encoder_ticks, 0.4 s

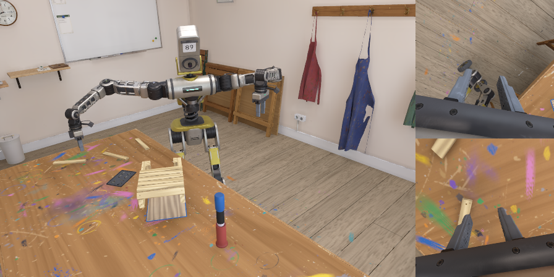R joints 71 113 -93 77 -78 72 32, 159 -691 120, 0 0 -100, 94 33 0, 46. L joints 114 72 -97 111 -77 102 -96, 380 332 282, 0 0 -100, 69 -72 0, 46. Torso joints 388. Base. Camera 1863 -213 868, -90 15 -42, 19 98 -6
2858,3336,993,2920,1164,2869,2414,46,3349,2863,943,3312,1175,3210,959,46,388,0,0,2048

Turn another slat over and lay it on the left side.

2869,3319,889,2782,1240,2816,2560,46,3347,2865,942,3315,1174,3207,959,46,390,0,0,2048
